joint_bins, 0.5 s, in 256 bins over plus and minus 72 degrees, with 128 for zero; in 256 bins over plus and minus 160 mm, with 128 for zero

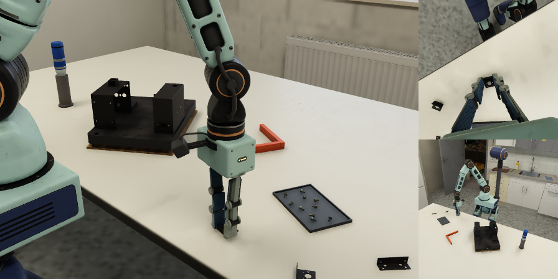R joints 36 29 -1 130 2 21 155, 318 -215 24, 0 0 -100, 23 97 0, 26. Torso joints 304. Base. Camera -203 -670 514, 66 62 -42, 69 -73 0

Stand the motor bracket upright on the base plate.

125 119 129 129 126 136 125 31 128 128 128 128
